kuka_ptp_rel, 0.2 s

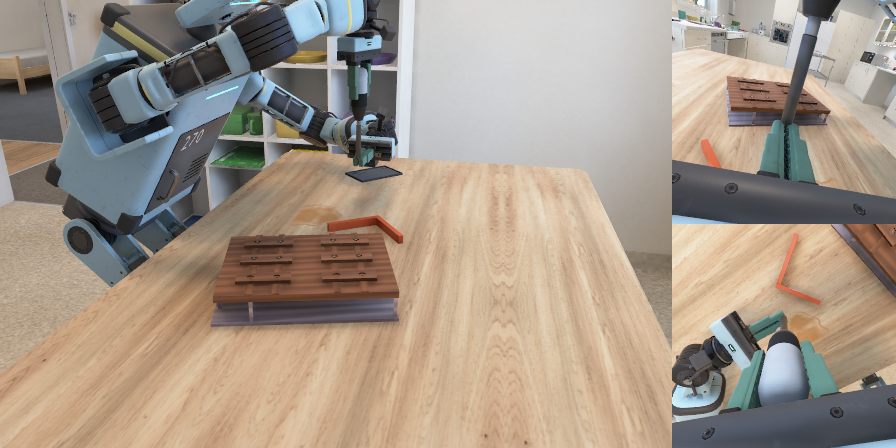R joints 143 4 -85 74 -70 102 -87, 494 33 1069, 0 0 -100, -34 -94 0, 36. L joints 73 38 -49 98 -48 53 -74, 495 42 907, -9 -99 -8, -100 9 0, 3. Torso joints 346. Base. Camera 779 -1251 1286, -24 89 -38, 97 25 -1

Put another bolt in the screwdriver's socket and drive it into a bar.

R: PTP_REL {A1 0.26, A2 -0.02, A3 0.20, A4 -0.14, A5 0.19, A6 0.29, A7 0.01}
R: GRIP(0.6)
L: PTP_REL {A1 -0.14, A2 -0.12, A3 0.10, A4 -0.20, A5 0.10, A6 0.17, A7 -0.34}
L: GRIP(16.9)
